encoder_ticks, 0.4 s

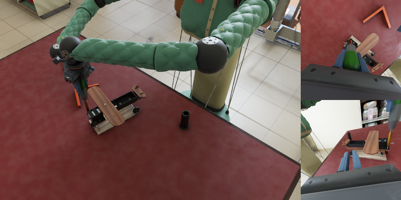R joints 35 59 -46 96 -35 75 -92, 689 -302 168, -20 96 -17, 98 21 0, 12. L joints 94 9 -99 78 -85 82 -10, 844 -156 253, 1 0 -100, -98 -21 -1, 33. Torso joints 704. Camera 1254 583 1057, -51 -44 -74, -65 76 0
2445,2720,1524,3135,1651,2897,1001,12,3121,2153,921,2932,1085,2983,1934,33,704

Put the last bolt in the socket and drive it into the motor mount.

2445,2721,1524,3135,1651,2897,1001,12,3123,2154,919,2934,1084,2987,1935,20,704
